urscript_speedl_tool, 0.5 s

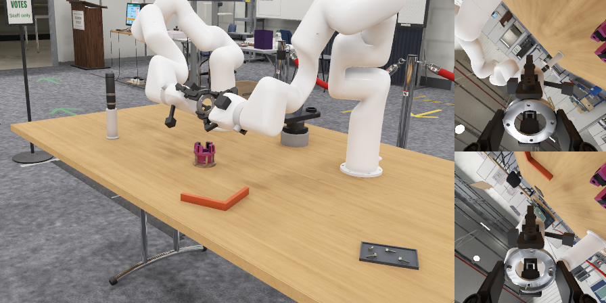R -67 320 1543, 65 0 -76, 55 70 46, 67. L -47 321 1519, -65 0 76, -54 72 -45, 68. Camera 510, 1 29 96, 100 -2 0

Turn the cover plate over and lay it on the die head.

speedl(in_tool([0.000, 0.000, 0.000, 0.01, -0.01, 0.00]), a=5) # right
rq_move(21) # right
speedl(in_tool([0.000, 0.000, 0.000, 0.00, 0.00, 0.00]), a=5) # left
rq_move(111) # left
